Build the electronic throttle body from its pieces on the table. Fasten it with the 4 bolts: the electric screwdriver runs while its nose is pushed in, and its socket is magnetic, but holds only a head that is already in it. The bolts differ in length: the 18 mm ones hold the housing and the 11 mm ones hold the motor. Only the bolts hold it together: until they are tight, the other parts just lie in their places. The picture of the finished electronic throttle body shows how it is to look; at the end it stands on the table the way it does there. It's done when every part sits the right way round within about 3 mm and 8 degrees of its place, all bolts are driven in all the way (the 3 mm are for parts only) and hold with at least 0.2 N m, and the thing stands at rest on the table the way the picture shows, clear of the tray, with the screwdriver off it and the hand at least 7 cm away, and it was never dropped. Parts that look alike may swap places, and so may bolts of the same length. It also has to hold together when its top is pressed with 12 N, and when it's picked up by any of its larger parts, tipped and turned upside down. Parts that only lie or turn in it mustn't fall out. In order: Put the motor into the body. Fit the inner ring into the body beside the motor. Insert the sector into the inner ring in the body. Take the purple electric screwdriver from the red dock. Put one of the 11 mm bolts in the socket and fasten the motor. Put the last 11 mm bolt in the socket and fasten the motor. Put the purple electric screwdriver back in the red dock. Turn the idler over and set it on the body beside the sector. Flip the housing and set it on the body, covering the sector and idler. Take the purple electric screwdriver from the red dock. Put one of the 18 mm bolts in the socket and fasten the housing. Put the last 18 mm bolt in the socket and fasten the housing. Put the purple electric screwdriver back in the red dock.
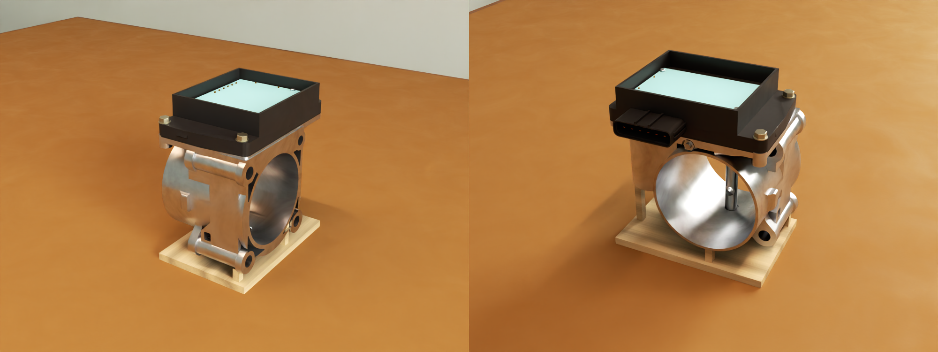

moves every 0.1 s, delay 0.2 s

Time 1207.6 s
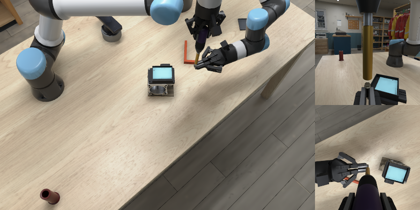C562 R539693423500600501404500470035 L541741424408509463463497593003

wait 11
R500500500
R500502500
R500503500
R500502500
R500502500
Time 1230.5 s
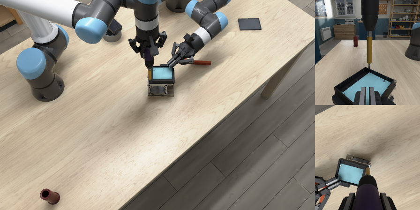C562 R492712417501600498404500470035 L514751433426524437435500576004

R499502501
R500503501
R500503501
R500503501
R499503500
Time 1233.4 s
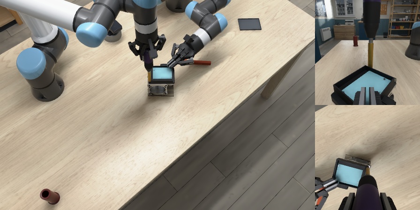C562 R491717417501600498404501470035 L513753433426524437435500576004

hold
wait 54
L500501500
L500502500
hold
hold
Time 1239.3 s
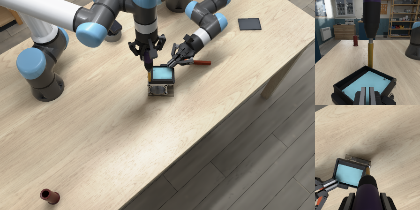C562 R491717417501600498404501470035 L513753433426524437435500576004

L500502500
hold
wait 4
L500503500
hold
hold
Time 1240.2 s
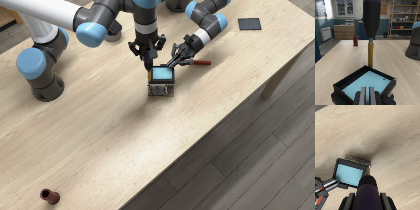C562 R491717417501600498404501470035 L513753433426524437435500576004

hold
hold
hold
hold
L500502500
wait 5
R500501500
R499502500
R499504500
R498506500
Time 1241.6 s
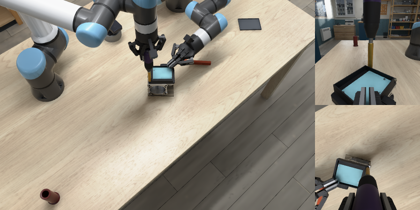C562 R491717417501600498404501470035 L513753433426524437435500576004

hold
hold
R500504500
hold
hold
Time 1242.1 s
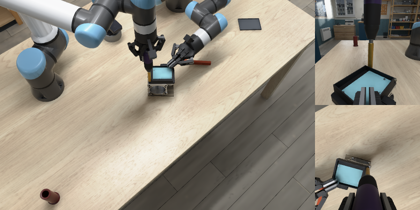C562 R491717417502600498404502470035 L513753433426524437435500576004

hold
hold
hold
R499504500
hold
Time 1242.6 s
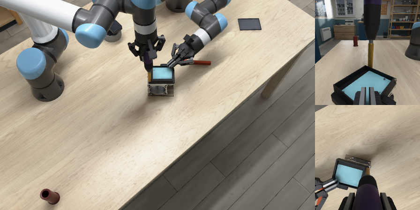C562 R491718417502600498404501470035 L513753433426524437435500576004

R500504500
hold
hold
R500504500
hold
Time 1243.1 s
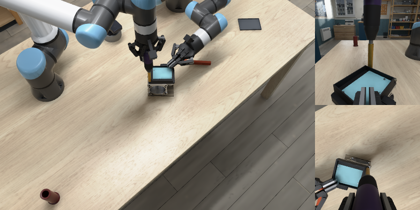C562 R491718417502600498404501470035 L513753433426524437435500576004

R500505500
hold
R499504500
hold
R500504500
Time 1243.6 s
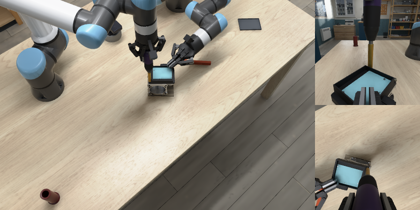C562 R491718417502600498404501470035 L513753433426524437435500576004

hold
hold
hold
hold
hold
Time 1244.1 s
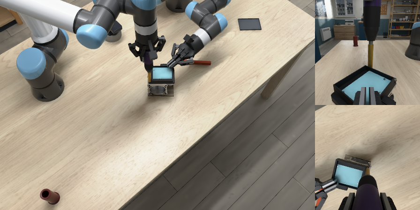C562 R491718417502600498404501470035 L513753433426524437435500576004

hold
hold
hold
hold
hold
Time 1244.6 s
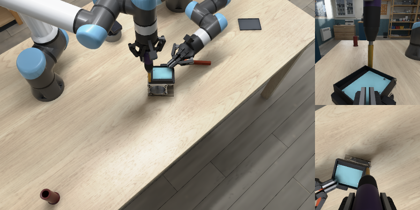C562 R491718417502600498404501470035 L513753433426524437435500576004

R500504501
hold
R499503501
hold
hold
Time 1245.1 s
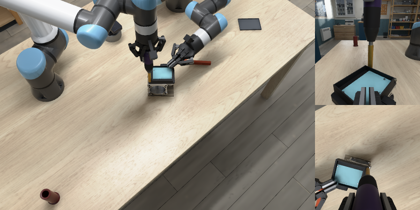C562 R491719417502600497404501470035 L513753433426524437435500576004

R499504500
hold
R500504500
R500504501
hold
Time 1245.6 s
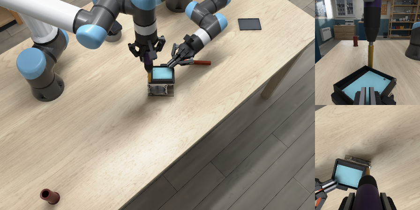C562 R491719417502600497404501470035 L513753433426524437435500576004

R499504500
hold
R499504500
R499504501
hold
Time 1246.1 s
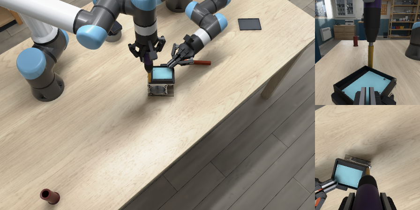C562 R491719417502600498405501470035 L513753433426524437435500576004

hold
hold
hold
hold
hold
